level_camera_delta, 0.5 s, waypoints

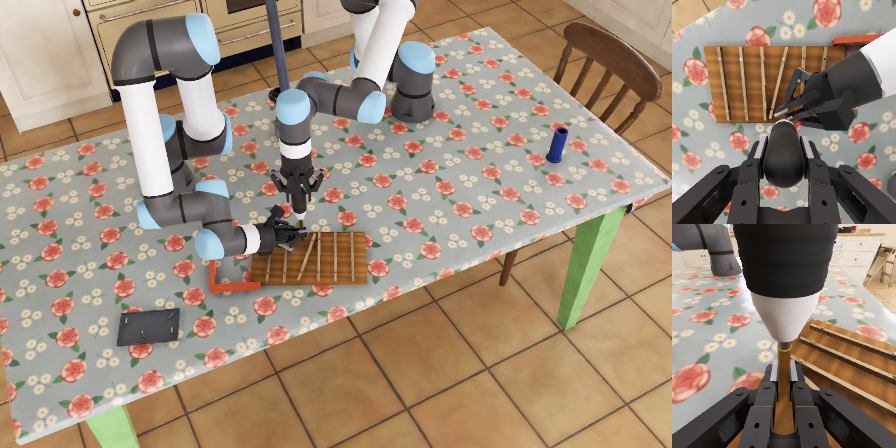R -119 1335 1209, 76 41 51, 55 1 -83, 9. L -112 1199 1212, 0 100 -5, -100 0 -1, 35. Camera 2151, -1 73 68, 100 1 0

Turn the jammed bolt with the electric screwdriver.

R501499499498485499491 L500501499500500500490
